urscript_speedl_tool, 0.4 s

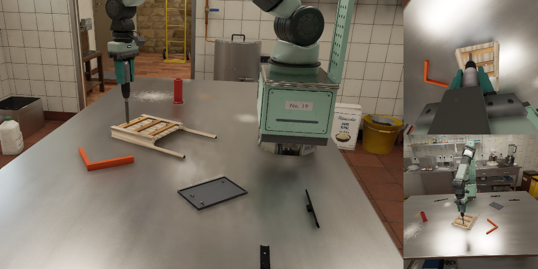R -247 277 1204, 1 100 0, 53 0 85, 34. Camera 469, 1 36 93, 100 -3 0

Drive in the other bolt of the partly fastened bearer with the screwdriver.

speedl(in_tool([0.001, 0.000, 0.007, 0.00, 0.00, 0.00]), a=5)
rq_move(255)
